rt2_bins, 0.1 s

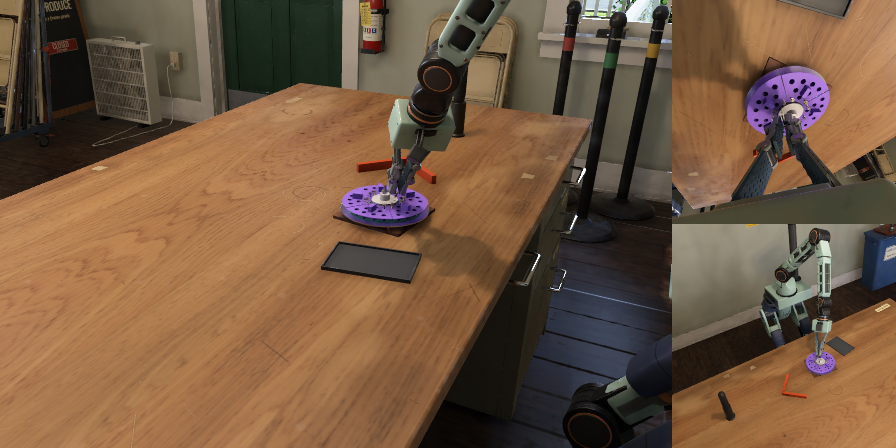R 557 -93 75, 36 -36 -86, 82 57 11, 6. Base. Camera 156 946 509, 41 -81 -42, -89 -46 1

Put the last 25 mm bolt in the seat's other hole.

0 129 128 127 128 128 128 245 128 128 128
